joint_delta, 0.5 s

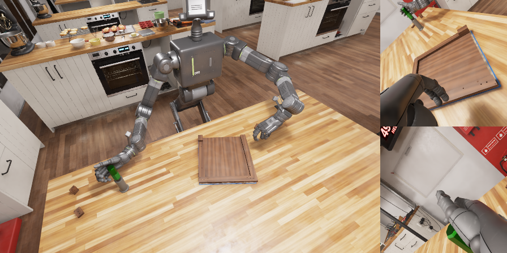R joints 0 33 20 90 133 36 -15, 478 -657 175, 97 -26 0, -26 -97 2, 0, tips 64 95 80, 23 80 105, 5 84 112, -13 78 106, -32 69 91. L joints 74 27 -73 63 107 -77 -71, 540 108 109, -1 0 -100, 17 98 0, 45, tips 15 -17 124, 23 -77 125, 6 -77 125, -10 -40 66, -21 -39 60. Torso joints 283. Base. Camera 1011 -471 850, -68 25 -69, 41 91 -7

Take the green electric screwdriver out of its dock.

R514491486503493512494500t500500500i500501500m500500500r500500500l500500500 L500500500500500500500499t500500500i500500500m500500500r500500500l500500499 B500500500
